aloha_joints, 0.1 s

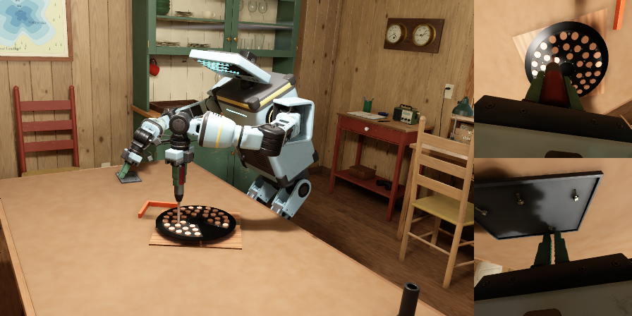R joints 80 52 -67 100 -136 62 -133, 601 -296 24, 53 4 -85, -7 100 1, 7. L joints 115 43 -79 79 -94 98 -24, 591 304 196, 0 0 -100, -87 -50 0, 32. Torso joints 394. Base. Camera 1220 1587 719, -54 -79 -29, -84 54 6
[2.011, 0.751, -1.381, 1.387, -1.634, 1.719, -0.421, 0.29, 1.393, 0.907, -1.173, 1.741, -2.374, 1.081, -2.326, 0.06, 0.394, 0.000, 0.000, 0.000]

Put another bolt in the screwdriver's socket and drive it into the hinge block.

[2.004, 0.752, -1.382, 1.388, -1.635, 1.710, -0.422, 0.00, 1.387, 0.910, -1.175, 1.743, -2.379, 1.076, -2.323, 0.08, 0.394, 0.000, 0.000, 0.000]
